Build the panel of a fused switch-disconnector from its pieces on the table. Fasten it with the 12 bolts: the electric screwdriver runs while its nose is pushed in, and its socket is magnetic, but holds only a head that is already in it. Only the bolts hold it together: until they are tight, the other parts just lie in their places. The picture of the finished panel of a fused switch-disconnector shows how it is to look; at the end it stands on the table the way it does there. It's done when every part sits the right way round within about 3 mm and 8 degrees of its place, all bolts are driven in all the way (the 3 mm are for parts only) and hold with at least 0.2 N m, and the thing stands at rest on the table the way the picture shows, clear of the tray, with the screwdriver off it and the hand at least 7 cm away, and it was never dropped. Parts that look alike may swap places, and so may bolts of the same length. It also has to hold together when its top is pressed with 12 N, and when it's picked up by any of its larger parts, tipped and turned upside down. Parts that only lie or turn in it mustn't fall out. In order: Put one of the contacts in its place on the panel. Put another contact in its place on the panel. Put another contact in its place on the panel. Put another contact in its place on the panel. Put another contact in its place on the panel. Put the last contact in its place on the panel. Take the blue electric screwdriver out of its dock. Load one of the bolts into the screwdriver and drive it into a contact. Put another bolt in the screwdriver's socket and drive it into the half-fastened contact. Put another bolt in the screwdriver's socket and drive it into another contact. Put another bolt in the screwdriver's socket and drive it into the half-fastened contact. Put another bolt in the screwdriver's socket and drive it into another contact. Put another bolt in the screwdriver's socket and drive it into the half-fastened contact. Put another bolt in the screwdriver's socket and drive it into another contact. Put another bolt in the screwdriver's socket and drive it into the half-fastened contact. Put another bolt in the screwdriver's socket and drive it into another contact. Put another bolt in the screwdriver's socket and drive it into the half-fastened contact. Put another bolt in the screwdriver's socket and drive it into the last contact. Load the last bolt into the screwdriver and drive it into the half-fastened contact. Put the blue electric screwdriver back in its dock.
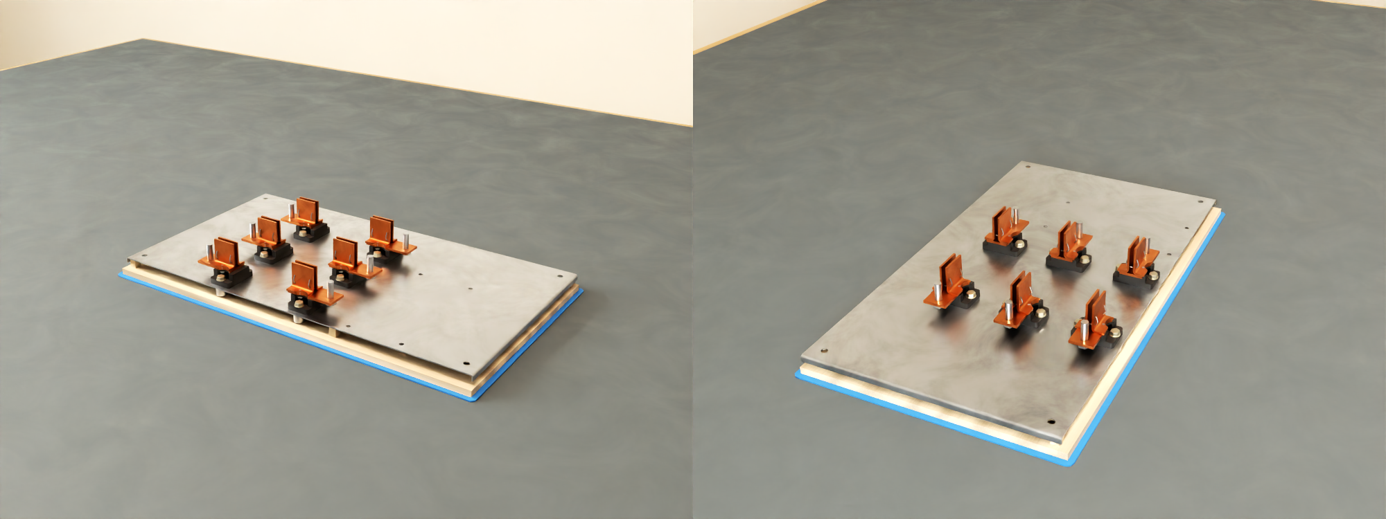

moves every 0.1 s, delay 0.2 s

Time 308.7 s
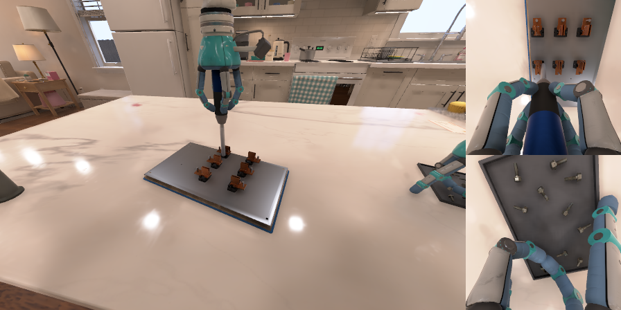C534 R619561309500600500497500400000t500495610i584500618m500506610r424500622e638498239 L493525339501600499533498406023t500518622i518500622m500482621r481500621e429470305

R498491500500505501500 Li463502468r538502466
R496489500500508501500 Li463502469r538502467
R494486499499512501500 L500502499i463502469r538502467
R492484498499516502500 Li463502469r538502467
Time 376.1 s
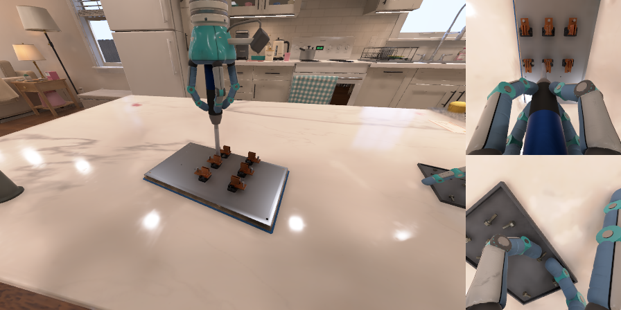C534 R633563306501600500466500406012t500488611i593500611m500513611r404500608e638500234 L491522332500600500533500405023t500519622i518500622m500482621r481500621e424468305

Li462497469m500540464r539497467
Li462497469r539497467
Li462497469r539497467
Rt500499500 Li462497469r539497467
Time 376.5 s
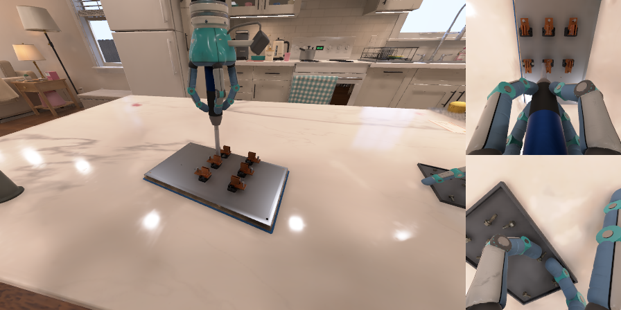C534 R633563306501600500466500406012t500487611i593500611m500512611r404500608e638500234 L491523332500600500533500405023t500519622i518500622m500482621r481500621e424468305

Li462497469r539497467
Li462497469r539497467
Li462497469r539497467
Li462497469r539497467
Li462497469r539497467
Rm500499500 Li462497469r539497467
Li462497469r539497467
R500500500 Li462497469r539497467
R500501500 Li462497469r539497467
R500501499m500501500 Li462497469r539497467
R500501499t500504501m500496501 Li462497469r539497467
Rm500496501 Li462497469r539497467
R500502499t500504501m500496501 Li462497469r539497467
Rt500504501m500496501 Li462497469r539497467
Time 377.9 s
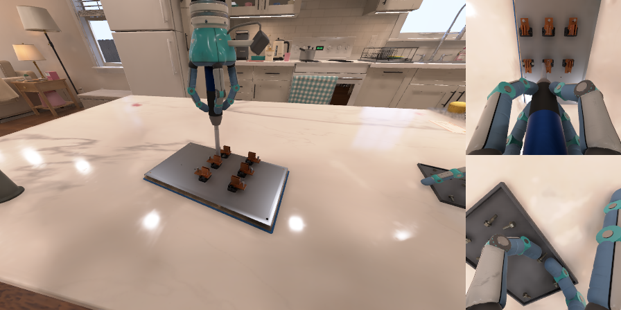C534 R633564307501600500466500406007t500490611i593500611m500510610r404500608e638500234 L491523332500600500533500405023t500519622i518500622m500482621r481500621e424468305

Rt500504501m500496501 Li462497469r539497467
Rt500504501m500496501 Li462497469r539497467
Rt500500499m500498498r501500501 Li462497469r539497467
Rt500501497i501500499m500496496r503500502 Li462497469r539497467
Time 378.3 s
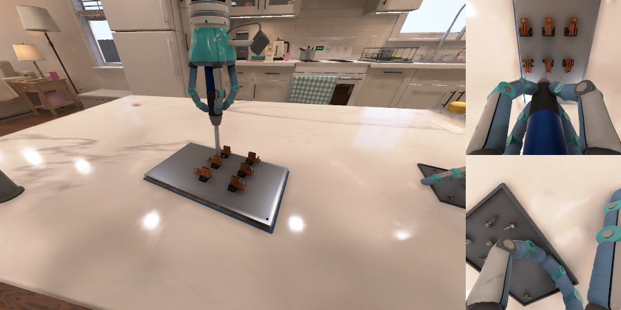C534 R633564307501600500466500406000t500494611i593500611m500506611r404500608e638500234 L491523332500600500533500405023t500519622i518500622m500482621r481500621e424468305

Ri499500501r504500503 Li462497469r539497467
Rt500502499i498500501r504500503 Li462497469r539497467
Ri498500501 Li462497469r539497467
Rt500503499i498500502m500496498r503500503e501496500 Li462497469r539497467
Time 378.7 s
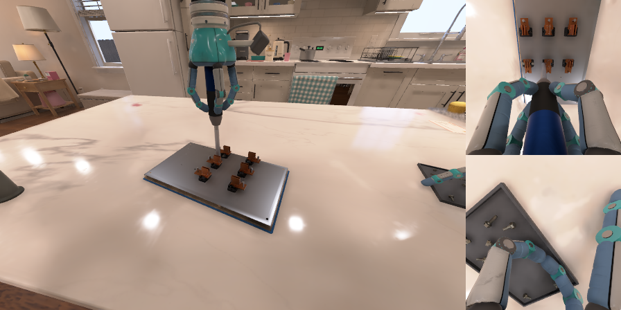C534 R633564307501600500466500406000t500494609i592500613m500505609r407500611e638501234 L491523332500600500533500405023t500519622i518500622m500482621r481500621e424468305

Ri494500504m500495497r504500503 Li462497469r539497467
Rt500504498m500494496r505500504 Li462497469r539497467
Rr505500504 Li462497469r539497467
Ri494500504r506500504 L500498500i462497469r539497467
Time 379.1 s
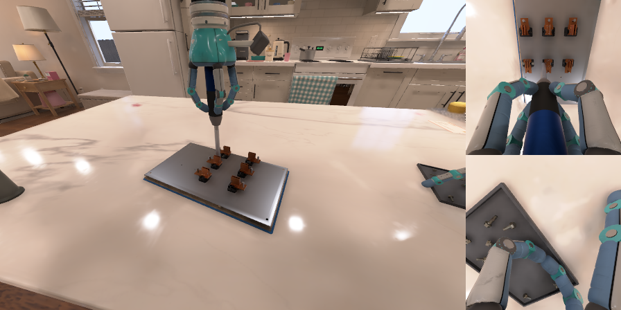C534 R633564307501600500466500406000t500494610i589500614m500506609r409500613e639500235 L491523332500600500533500405023t500519622i518500622m500482621r481500621e424468305

R500502498 L500499499i462497469r539497467
R500503498 L500499499i462497469r539497467
L501499499i462497469r539497467
R500504498 L501499500i462497469r539497467
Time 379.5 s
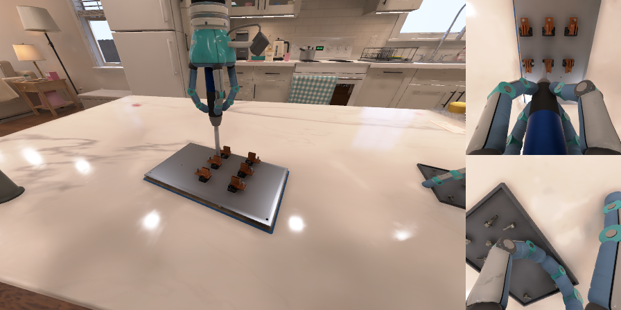C534 R633564307501600500466500406000t500494610i588500615m500506609r410500613e639500235 L491524332500600500533500405023t500519622i518500622m500482621r481500621e424469305

Li462497469r539497467
R500503498 L500498499i462497469r539497467
R500502498 L500498499i462497469r539497467
R500500498 Li462497469r539497467
R500497498 Li462497469r539497467
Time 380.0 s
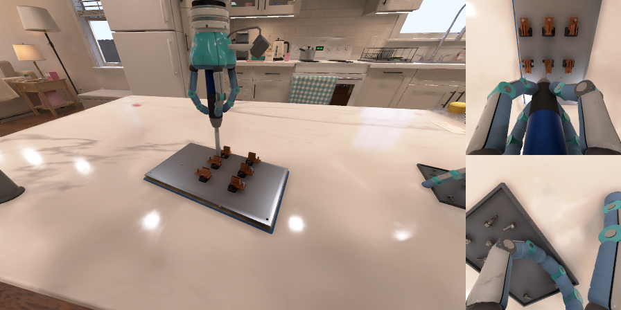C534 R633564307501600500466500406000t500494610i588500615m500506609r410500613e639500235 L491524332500600500533500405023t500519622i518500622m500482621r481500621e424469305

R500494498 Li462497469r539497467
R501493498i494500504r506500504 L500498499i462497469r539497467
R501494499i494500503 Li462497469r539497467
R500496499i495500503r506500503 Li462497469r539497467
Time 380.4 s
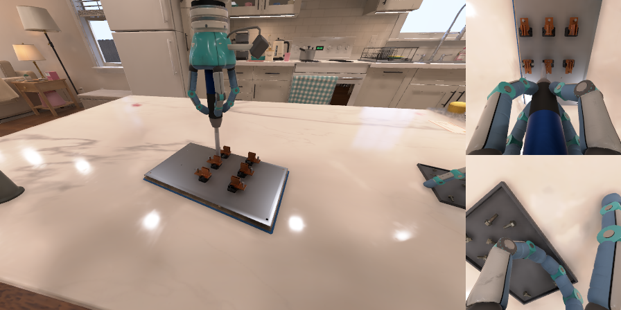C534 R633563306501600500466500406000t500495610i585500617m500506610r412500615e639499234 L491524332500600500533500405023t500519622i518500622m500482621r481500621e424469305

R500497499r506500503 Li462497469r539497467
Ri496500502r506500503 Li462497469r539497467
Ri498500501r505500503 Li462497469r539497467
Rr504500503 Li462497469r539497467
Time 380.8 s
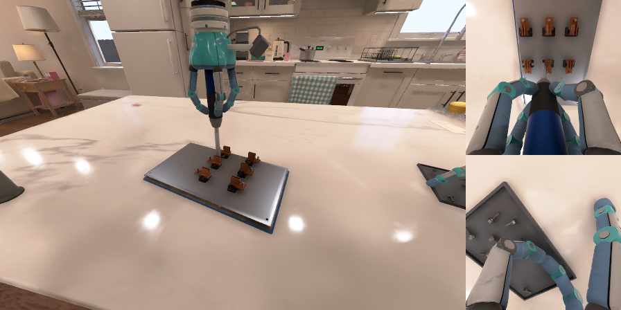C534 R633562306501600500466500406000t500495610i579500621m500506610r415500616e639498234 L491524332500600500533500406023t500519622i518500622m500482621r481500621e424469305

Ri499500500 Li462497469r539497467
Rr505500503 Li462497469r539497467
Ri499500500r506500503 Li462497469r539497467
Ri499500500 Li462497469r539497467
Li462497469r539497467
Rr505500503 Li462497469r539497467
Li462497469r539497467
Li462497469r539497467
Li462497469r539497467
Li462497469r539497467
Li462497469r539497467
Li462497469r539497467
Li462497469r539497467
Li462497469r539497467
Li462497469r539497467
Li462497469r539497467
Li462497469r539497467
Li462497469r539497467
Li462497469r539497467
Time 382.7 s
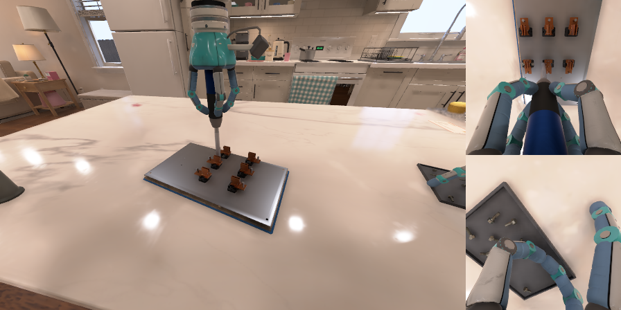C534 R633562306500600500466500406000t500495610i575500622m500506610r415500616e639498234 L491524332500600500533500405023t500519622i518500622m500482621r481500621e424469305

Li462497468r539497467
L500500499i462497468r539497467
L500501499i462497468r539497467
L500502499i462497469r539497467
Li462497469r539497467
L500502499i462497469r539497467
Li462497469r539497467
Rm500493495 Li462497469r539497467
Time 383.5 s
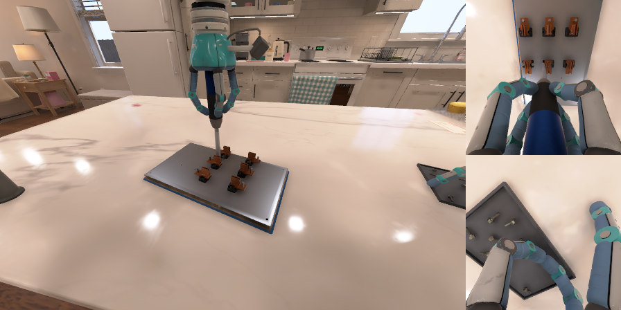C534 R633562306500600500466500406000t500495610i575500622m500506610r415500616e639499234 L491525332500600500533500406023t500519622i518500621m500482621r481500621e424469305

Li462497469r539497467
Li462497469r539497467
Li462497469r539497467
Li462497469r539497467
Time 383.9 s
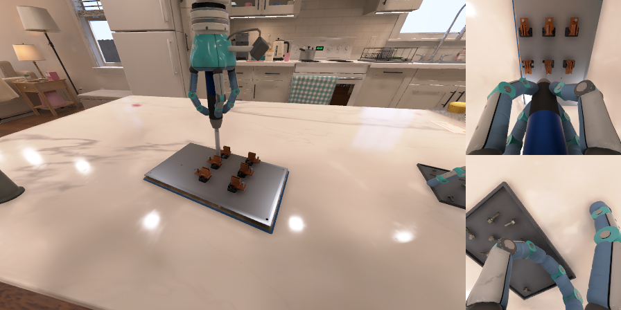C534 R633562306500600500466500406000t500495610i575500622m500506610r415500616e639499234 L491525332500600500533500406023t500519622i518500621m500482621r481500621e424469305

L500502499i462497469r539497467
Li462497469r539497467
Li462497469r539497467
Li462497469r539497467
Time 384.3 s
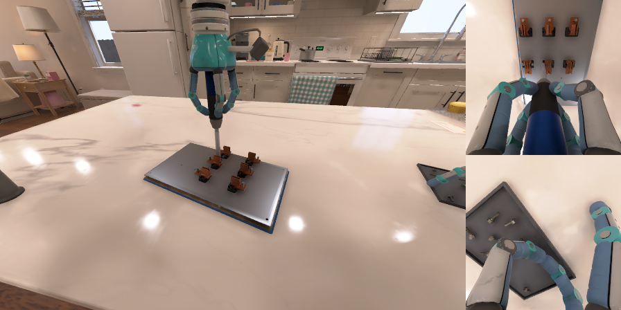C534 R633562306500600500466500406000t500495610i575500622m500506610r415500616e639499234 L491525332500600500533500406023t500519622i518500621m500482621r481500621e424469305

Li462497469r539497467
Li462497469r539497467
Li462497469r539497467
Li462497469r539497467
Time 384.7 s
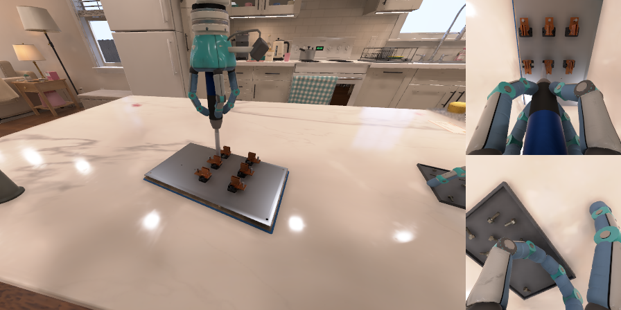C534 R633562306500600500466500406000t500495610i575500622m500506610r415500616e639499234 L491525332500600500533500406023t500519622i518500621m500482621r481500621e424469305

Li462497469m500540463r539497467
Li462497469r539497467
Li462497469r539497467
L500502499i462497469r539497467
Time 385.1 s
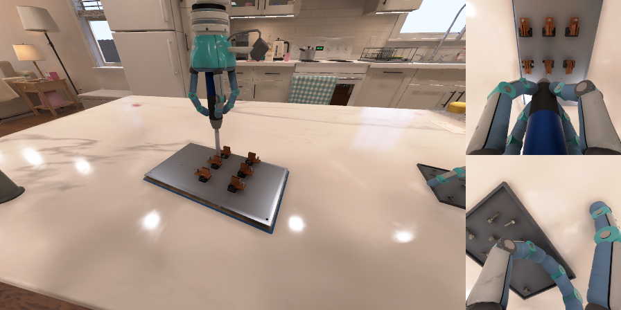C534 R633562306500600500466500406000t500495610i575500622m500506610r415500616e639498234 L491525332500600500533500406023t500519622i518500621m500482621r481500621e424469305

R500498500 L500503499i462497469r539497467
Li462497469r539497467
R500497500 Li462497469r539497467
R500495500r505500503 Li462497469r539497467
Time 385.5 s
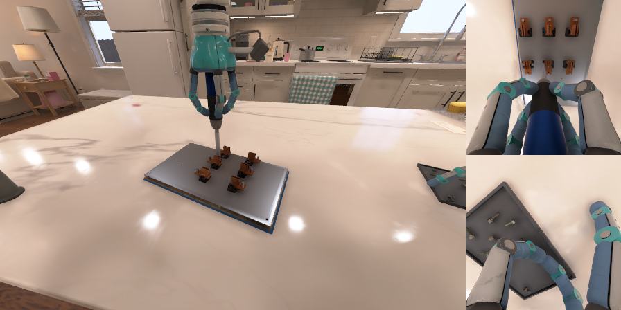C534 R633562306500600500466500406000t500495610i575500622m500506610r415500617e639498234 L491525332500600501533500406023t500519622i518500621m500482621r481500621e424469305

R499493500500502500500r505500503 Li462497469r539497467
R497491500500505501500r505500503 Li462497469r539497467
R494488499500508501500r505500503 Li462497469r539497467
R492485499499511502500r505500502 L500502499i462497469r539497467
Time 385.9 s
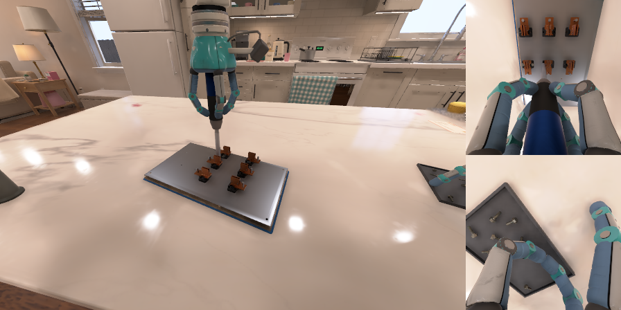C534 R633560306500600500464500407000t500495610i575500622m500506610r419500619e639498234 L491525332500600500533500406023t500519622i518500621m500482621r481500621e424470305

R490484499499515503500 Li462497469r539497467
R486482499499520503500r502500501 Li462497469r539497467
R483482498498522504500 Li462497469r539497467
R480481499497522506500 L499502499i462497469r539497467
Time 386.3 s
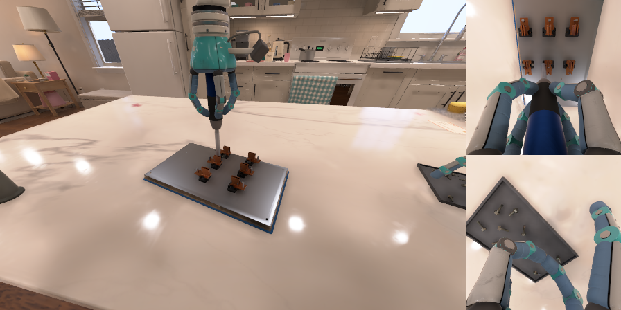C534 R629554306497600499447497415000t500495610i575500622m500506610r425500622e640497234 L491526332500600500533500406023t500519622i518500621m500482621r481500621e424470305

R478483499497520507500 Li462497469r539497467
R477485499497516508500 L500503499i462497469r539497467
R476488498498510509500 Li462497469r539497467
R474489499499504510500 Li462497469r539497467
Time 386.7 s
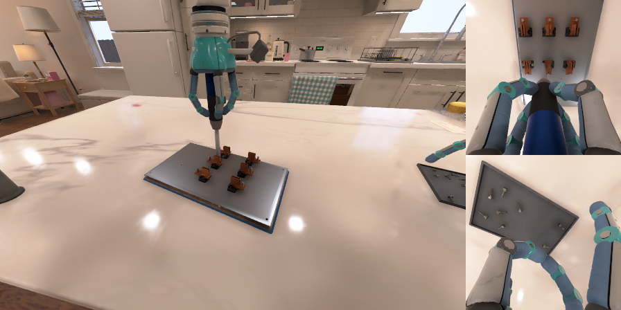C534 R620547306488599498424489436000t500495610i575500622m500506610r425500622e639497235 L491526332500600500533500406023t500519622i518500621m500482621r481500621e424470305

R473491498500499512500 Li462497469r539497467
R472492498502492513500 Li462497469r539497467
R472495498504487514500 L499502499i462497469r539497467
R471496498506483515500 Li462497469r539497467
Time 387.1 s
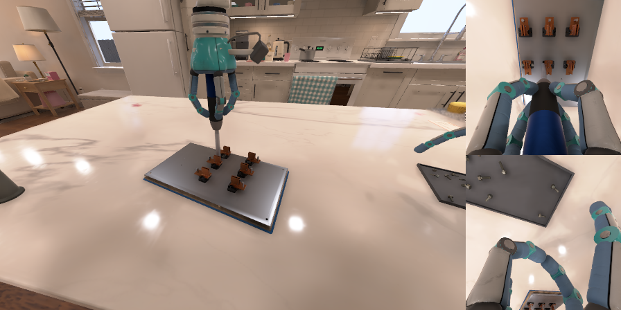C534 R607543305469595497427475437000t500495610i575500622m500506610r425500622e638500236 L491526332500600500533500406023t500519622i518500621m500482621r481500621e424470305

R471496498508480515500 Li462497469r539497467
R471497498509479515500 Li462497469r539497467
R471498498510480516500 Li462497469r539497467
R471498498511481516500 Li462497469r539497467
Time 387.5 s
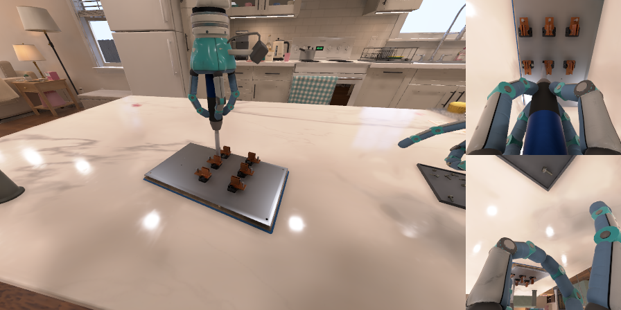C534 R594542304450587496454469417000t500495610i575500622m500506610r425500622e636505236 L491526332500600500533500406023t500519622i518500621m500482621r481500621e424470305

R470498498512481516500 Li462497469r539497467
R471497498512483515500 Lt500473482i462497469r539497467
R472497498512485513500 Li462497469r539497467
R471496498511487512500 L500502499i462497469r539497467
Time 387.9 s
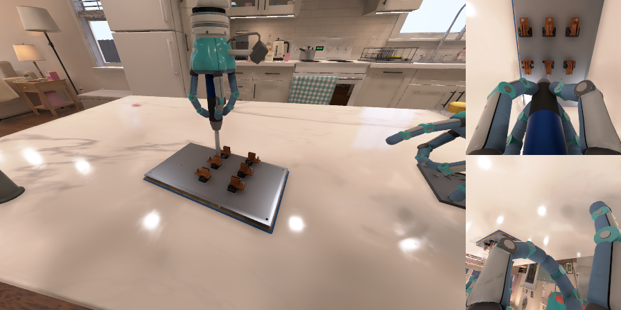C534 R582541304435575494482476405000t500495610i575500622m500506610r425500622e631512237 L491526332500600500533500406023t500519622i518500621m500482621r481500621e424470305

R470495498510488512500 Li462497469r539497467
R470495498509490510500t500503498 Li462497469r539497467
R471495499508493508500 Li462497469r539497467
R473495499506495506500 Li462497469r539497467
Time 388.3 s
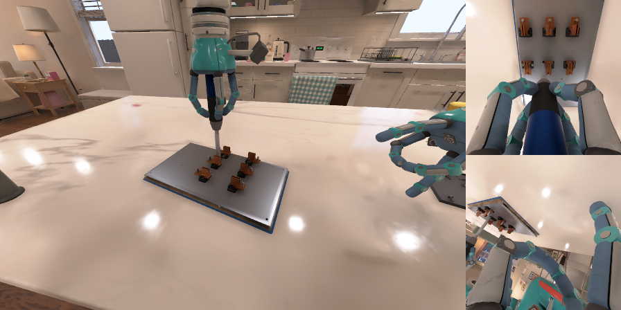C534 R568540303423563491506492400000t500495610i575500622m500506610r425500622e626519238 L491526332500600500533500406023t500519622i518500621m500482621r481500621e424470305

R476494498504496505500 Li462497469r539497467
R478494498503497503500 Li462497469r539497467
R482495498 Li462497469r539497467
R487495499 Li462497469r539497467
